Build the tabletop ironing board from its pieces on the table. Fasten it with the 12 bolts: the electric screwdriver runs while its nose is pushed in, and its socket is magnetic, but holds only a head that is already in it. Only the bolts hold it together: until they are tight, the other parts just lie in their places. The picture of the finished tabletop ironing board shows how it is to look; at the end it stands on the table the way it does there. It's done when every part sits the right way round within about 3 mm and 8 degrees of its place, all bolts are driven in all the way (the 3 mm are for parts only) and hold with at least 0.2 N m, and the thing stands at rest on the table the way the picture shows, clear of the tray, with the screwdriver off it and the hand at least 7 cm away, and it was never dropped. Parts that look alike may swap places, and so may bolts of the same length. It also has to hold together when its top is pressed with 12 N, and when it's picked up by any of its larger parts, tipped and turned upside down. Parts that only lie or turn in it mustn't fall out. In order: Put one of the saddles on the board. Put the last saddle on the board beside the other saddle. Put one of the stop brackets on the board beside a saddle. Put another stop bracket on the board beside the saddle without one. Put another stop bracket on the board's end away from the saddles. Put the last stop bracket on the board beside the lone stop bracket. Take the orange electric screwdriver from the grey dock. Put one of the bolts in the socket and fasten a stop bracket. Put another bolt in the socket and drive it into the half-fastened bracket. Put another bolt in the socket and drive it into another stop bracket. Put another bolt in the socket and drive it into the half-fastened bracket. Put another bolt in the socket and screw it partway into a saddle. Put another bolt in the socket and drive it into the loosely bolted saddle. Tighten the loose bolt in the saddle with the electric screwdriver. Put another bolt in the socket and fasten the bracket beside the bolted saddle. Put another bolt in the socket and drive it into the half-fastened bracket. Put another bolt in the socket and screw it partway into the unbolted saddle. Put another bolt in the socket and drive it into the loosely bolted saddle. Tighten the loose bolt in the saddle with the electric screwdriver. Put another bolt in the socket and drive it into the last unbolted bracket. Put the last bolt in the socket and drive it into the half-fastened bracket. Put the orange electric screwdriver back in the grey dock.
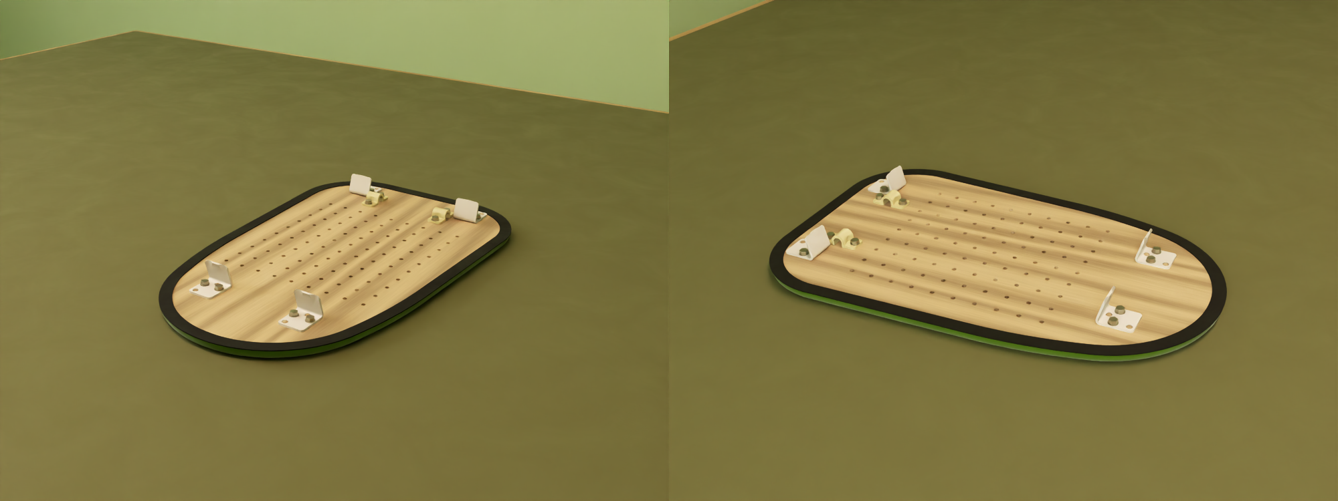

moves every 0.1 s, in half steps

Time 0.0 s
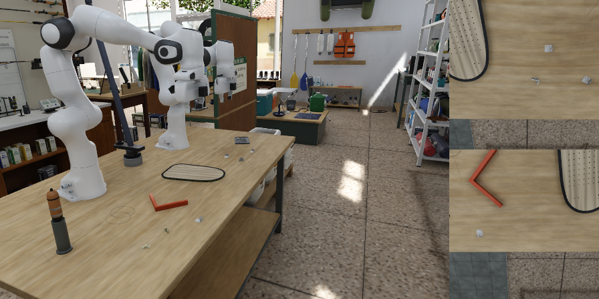C518 R470558542500600500542500591080e353487557 L502566643500600500541500591080e410488716

hold
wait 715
R500500500500500500460
R498510485501496502460 L500514504501490502500
R495526464502490503460 L500532512502478503460
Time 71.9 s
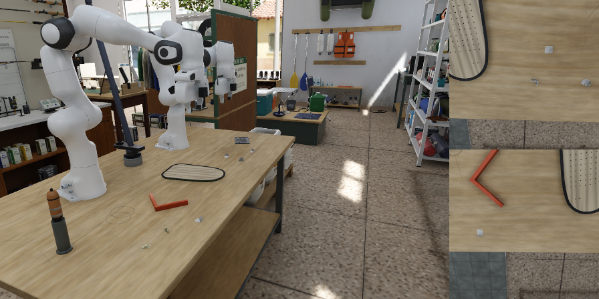C518 R470559541500600500541500591063e353487557 L502567644500600500539500592080e410488716

R491544441502482508463 L499556519501464506460
R488554424503478510500 L500572523502452508460
R485562414503476510500 L500584528502446508460
R482564413503478510500 L498584529501444509471
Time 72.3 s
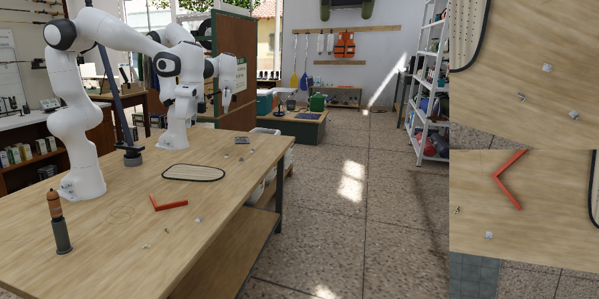C518 R467572524492600502524500597026e359488553 L502584649494600500501500600041e414487714

R481564416502478511500 L497582527499442510500
R479564415501480509500 L499582526499442510500
R475564417501480509500 L499584526498444508500
R471566418501482509500 L499584526498444508500
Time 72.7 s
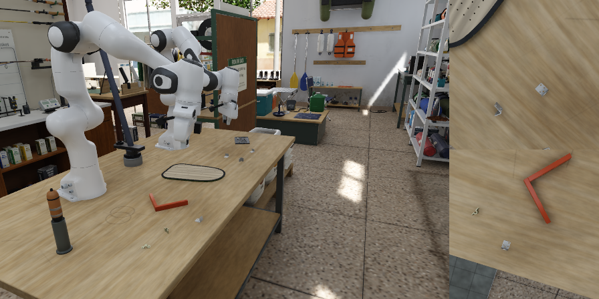C518 R463586505484599502508499600026e366489548 L501602655487599495459499591034e422487711

R469568419500484507500 L499584526495442507500
R467566420499486505500 L500584528495442507500
R467568422499486505500 L501584530494444506500
R468568424499486505500 L502586527494444506500
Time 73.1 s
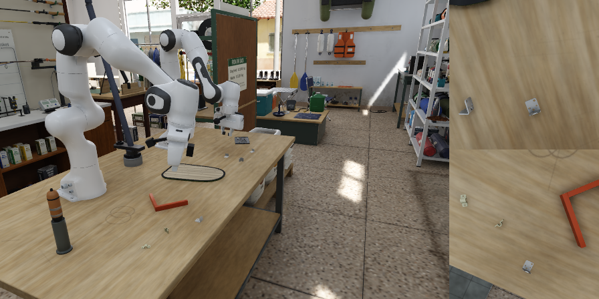C518 R456600488480598500497499600026e374492542 L502620661486598485424499565034e434488709

R466570425499490505500 L500582523493448504500
R461572425499490505500 L499578522493456504500
R458574427499492503500 L500568516495468503500
R455572431499492503500 L499560510498482501500
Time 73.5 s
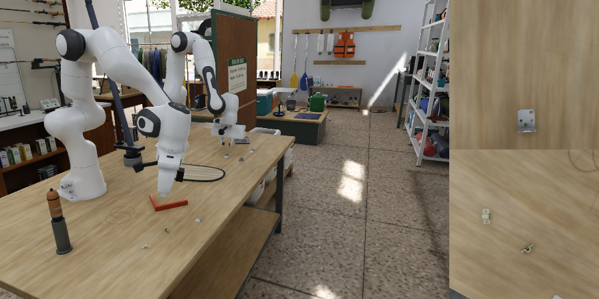C518 R449614474477597498490499599026e381497535 L501634665488597477409498541034e450492706

R455572434498494501500 L499546503499492498500
R453572435498496501500 L501536502
R455572443498496501500 L500522500
R462568450498496501500
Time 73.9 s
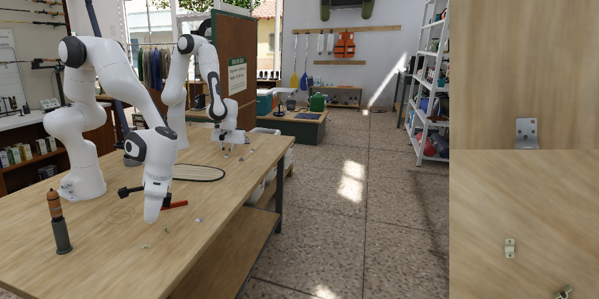C518 R438631459475597497485499599026e387503526 L501642665490597476407499537034e459497704

R471564461
R481558474
R491548489
R498538497
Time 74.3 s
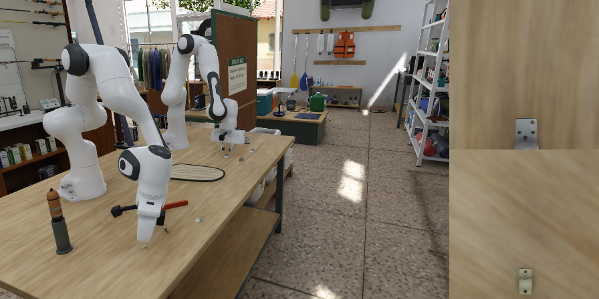C518 R434642455475597497485499599026e391510520 L501642665490597476407499538034e459497704

R501522502
R501510502
hold
hold
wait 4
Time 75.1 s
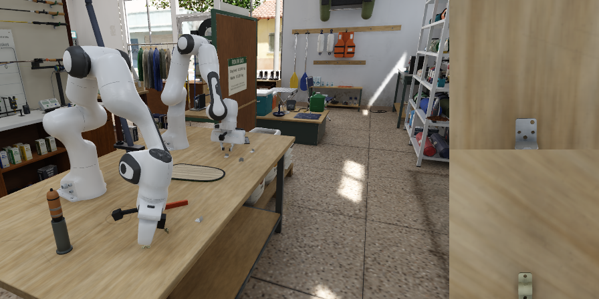C518 R434645455475597496485500599026e393511519 L501642665490597476407499538034e459497704

R499502498
R496512500
R494522501
R497526502
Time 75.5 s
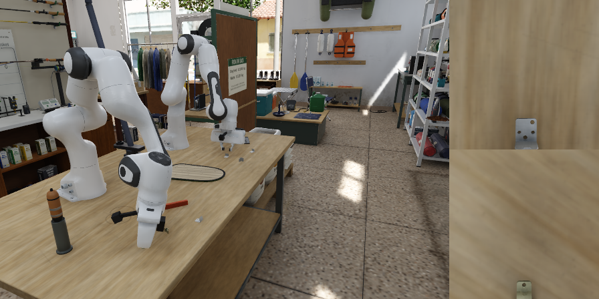C518 R433648455475597496485500599026e394513518 L501642665490597476407499538034e459497704

R500520500
R500514500
R500508500
hold
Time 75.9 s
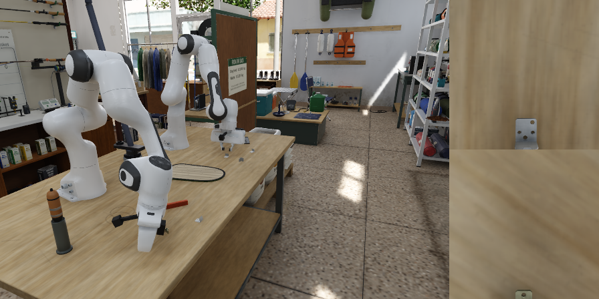C518 R433650455475597496485500599026e395515517 L501642665490597476407499538034e459497704

hold
R500500500500500500497
R500500500500500500508
hold
R500500500500500500497
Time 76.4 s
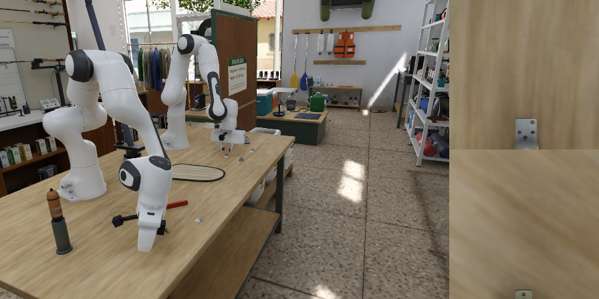C518 R433650455475597496485500599024e395515517 L501642665490597476407499538034e459497704

hold
hold
R500500500500500500497
hold
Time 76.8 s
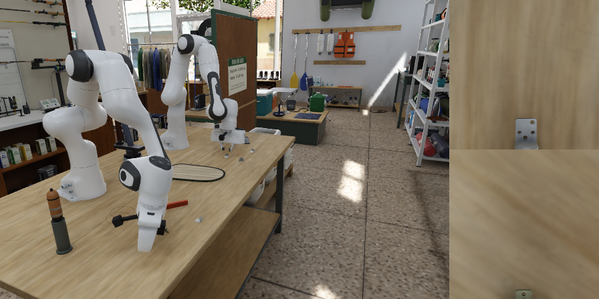C518 R433650455475597496485500599017e395515517 L501642665490597476407499538034e459497704

R500500500500500500497
hold
R500500500500498500497
hold
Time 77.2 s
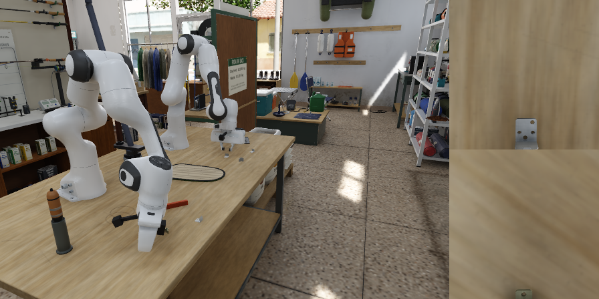C518 R433650455475597496484500599012e395515517 L501642665490597476407499538034e459497704

R500500500500500500500
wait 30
R500486500
R500466500
R505450520500502500500
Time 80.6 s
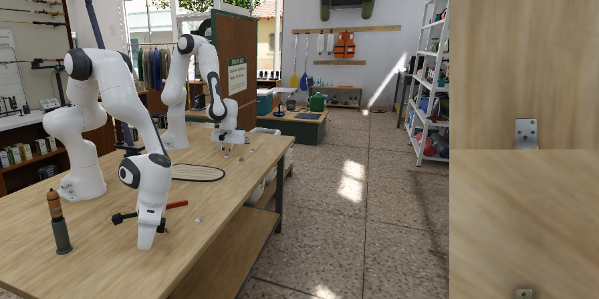C518 R434647455475597496484500599012e394513518 L501642665490597476407499538034e459497704

R509448552501504502500
R517456581500506500500
R517472597500506500500
R517486606501506502500
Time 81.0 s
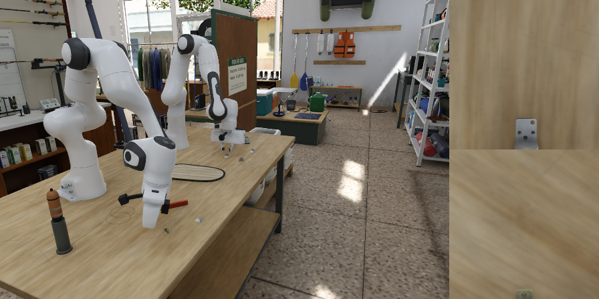C518 R436639467475597497488500599012e389504527 L501642665490597476407499538034e459497704

R520490606501508502500
R517488606501508502500
R514488608500508500500
R509490608502508499500
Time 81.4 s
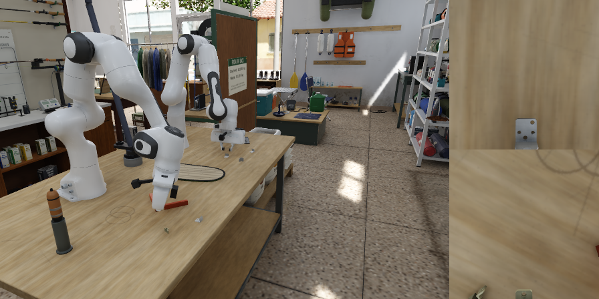C518 R440636493475597498494501600012e386499536 L501642665490597476407499538034e459497704

R509490608503508501500
R508490609501508502500
R506492610501508502500
R502494607502508499500
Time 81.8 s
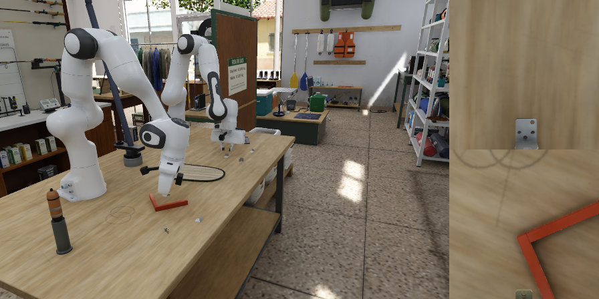C518 R441634513474597499500501600012e382495544 L501642665490597476407499538034e459497704

R499492607502508499500
R498494608503510501500
R495494607503510501500
R492496606501510502500
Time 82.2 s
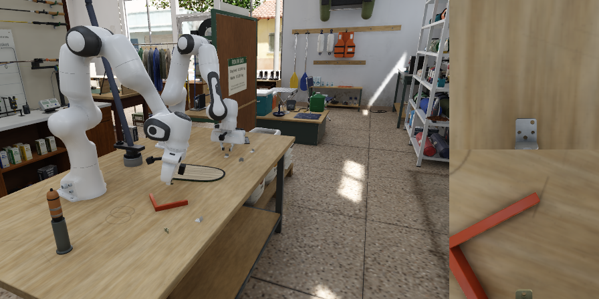C518 R440632539474597502508500600012e378493550 L501642665490597476407499538034e459497704

R490498607500508500500
R489500608502508499500
R489500608502510499500
R486502607503510501500
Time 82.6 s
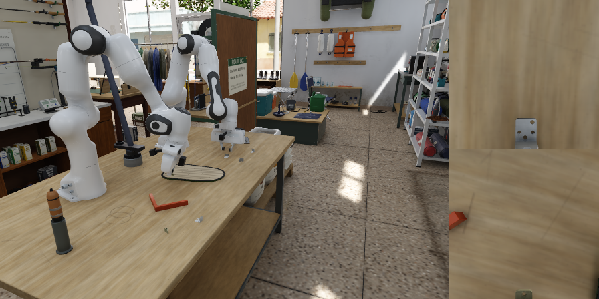C518 R438632562475597504516500599012e376492556 L501642665490597476407499538034e459497704

R484506608503510501500
R483508607502510499500
R482510605500510500500
R483510602500510500500
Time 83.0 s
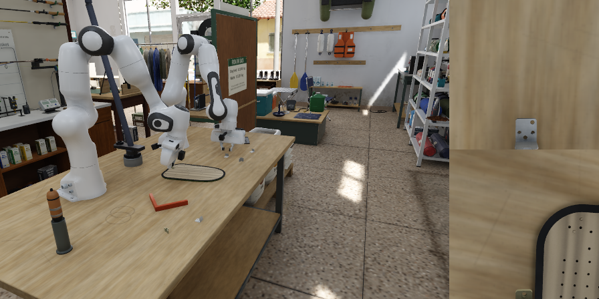C518 R434634585475597505524501597012e377492562 L501642665490597476407499538034e459497704

R481514599503510501500
R483522582502508499500
R487532558502504499500
R494536534502502499500
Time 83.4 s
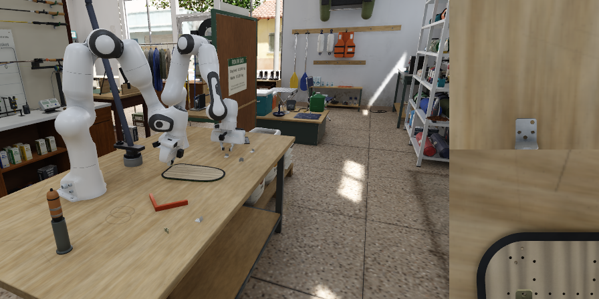C518 R430638602476597507529501596012e382495567 L501642665490597476407499538034e459497704

R498534513
R501524502
R502512499
hold
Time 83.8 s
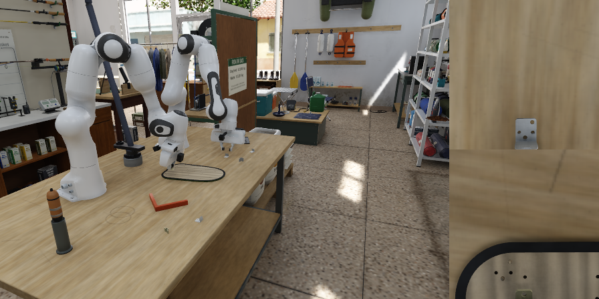C518 R430643604476597507530500595012e387498568 L501642665490597476407499538034e459497704

hold
hold
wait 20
R498504501
R497510502
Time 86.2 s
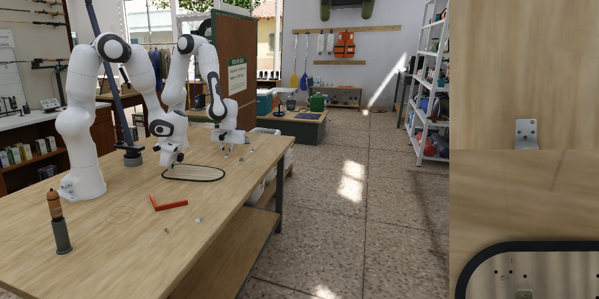C518 R430644604476597508530500595012e387498568 L501642665490597476407499538034e459497704

R497514502
R498514501502500499500
R498512501
R500510500
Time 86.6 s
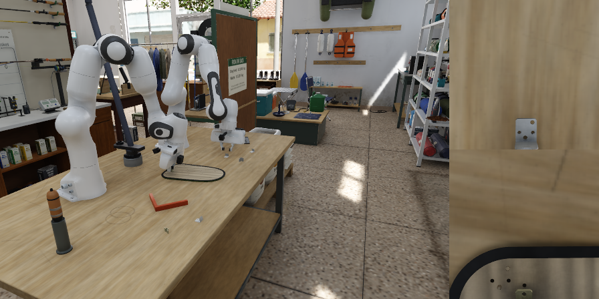C518 R430646604476597508530499595012e390500569 L501642665490597476407499538034e459497704

R500506500
hold
hold
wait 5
R500502500
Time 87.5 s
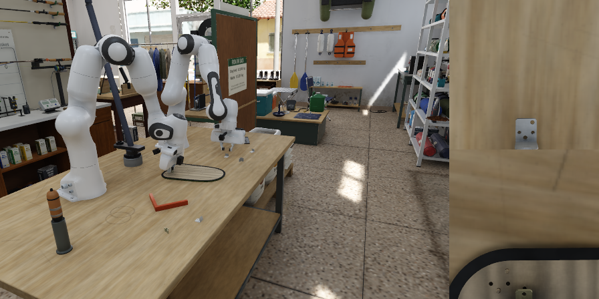C518 R430647604476597508530499595012e390500569 L501642665490597476407499538034e459497704

R500504500
R498504501
R500504500
R500504500
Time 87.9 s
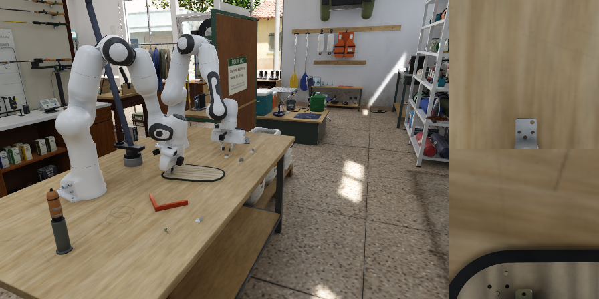C518 R430648604476597508530499595012e391501569 L501642665490597476407499538034e459497704

R500504500
hold
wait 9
R500502500500500500506
hold
